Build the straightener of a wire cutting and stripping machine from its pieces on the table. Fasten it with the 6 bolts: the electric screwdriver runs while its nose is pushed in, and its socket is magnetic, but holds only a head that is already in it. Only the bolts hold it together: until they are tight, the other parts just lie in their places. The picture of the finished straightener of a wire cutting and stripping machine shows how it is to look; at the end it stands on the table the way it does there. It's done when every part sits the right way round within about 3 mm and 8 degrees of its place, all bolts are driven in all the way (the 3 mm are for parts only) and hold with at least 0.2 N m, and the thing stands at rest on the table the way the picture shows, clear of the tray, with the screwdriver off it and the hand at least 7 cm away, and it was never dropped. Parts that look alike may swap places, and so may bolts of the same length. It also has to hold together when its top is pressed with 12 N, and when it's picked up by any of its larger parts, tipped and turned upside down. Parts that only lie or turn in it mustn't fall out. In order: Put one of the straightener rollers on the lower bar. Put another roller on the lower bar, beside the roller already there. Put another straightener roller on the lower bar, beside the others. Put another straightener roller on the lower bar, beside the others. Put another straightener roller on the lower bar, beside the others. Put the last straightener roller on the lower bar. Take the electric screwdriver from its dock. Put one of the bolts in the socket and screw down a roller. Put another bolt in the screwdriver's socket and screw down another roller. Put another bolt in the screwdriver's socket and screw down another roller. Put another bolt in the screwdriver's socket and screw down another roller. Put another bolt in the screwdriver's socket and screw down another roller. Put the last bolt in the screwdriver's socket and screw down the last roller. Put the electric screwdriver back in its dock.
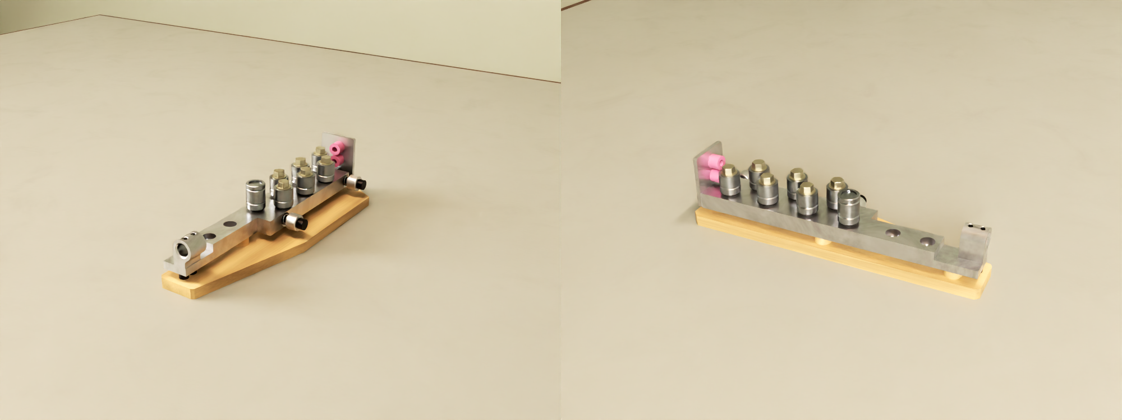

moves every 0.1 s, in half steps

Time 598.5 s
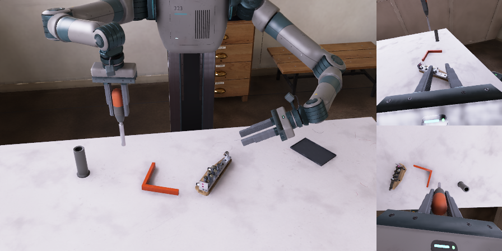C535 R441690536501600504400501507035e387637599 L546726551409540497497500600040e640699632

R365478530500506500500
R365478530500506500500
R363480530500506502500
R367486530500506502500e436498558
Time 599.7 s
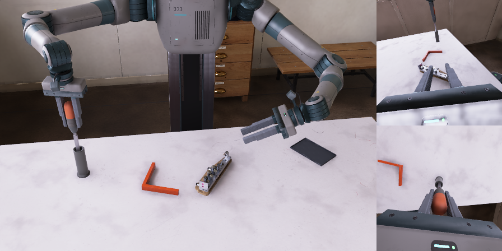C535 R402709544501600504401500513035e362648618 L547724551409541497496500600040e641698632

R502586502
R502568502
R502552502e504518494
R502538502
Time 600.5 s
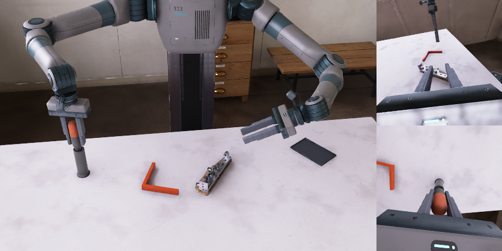C535 R402726544501600504401501514035e362655618 L547724551409541497496500600040e641698632

R500508502
hold
hold
hold
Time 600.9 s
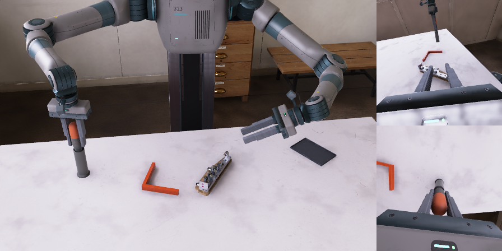C535 R402728544501600504401501513035e362655618 L547724551409540497496500600040e641698632

hold
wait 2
R498500502500502502529
hold
hold
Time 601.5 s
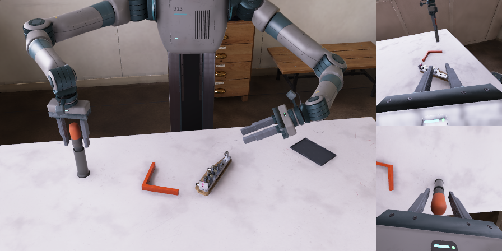C535 R402728544501600504401500514064e362655618 L547724551409541497496500600040e641698632

R500498502500500500500
R502490502
R502472502
R502446502
R502414502
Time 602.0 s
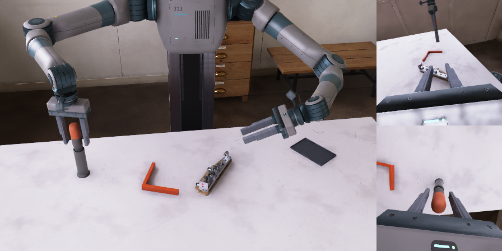C535 R402725544501600504401500514064e362654618 L547724551409541497496500600040e641698632

R502390502
R502380502
R500384502
R500402502
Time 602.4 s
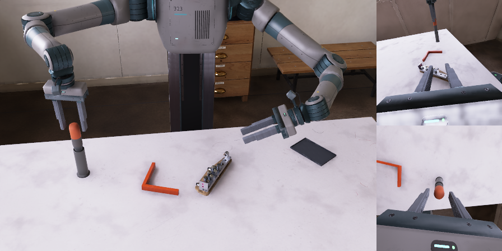C535 R402708544501600504401500514064e362648618 L547724551409540497496500600040e641698632

R500426502
R500456502
hold
hold
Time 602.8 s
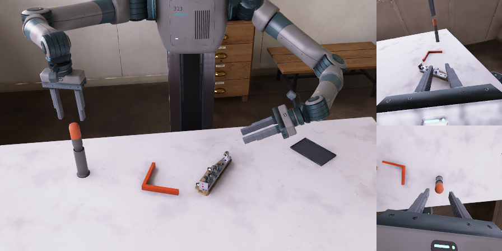C535 R402699544501600504401500514064e363644618 L547724551409540497496500600040e641698632

hold
hold
hold
hold
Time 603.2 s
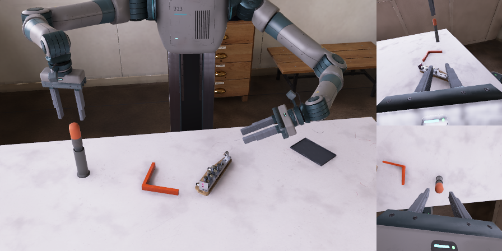C535 R402699544501600504401500514064e363644617 L547724551409540497496500600040e641698632

hold
hold
hold
hold
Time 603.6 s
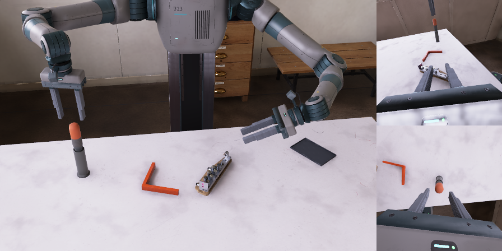C535 R402699544501600504401500514064e363644617 L547724551409541497496500600040e641698632

done
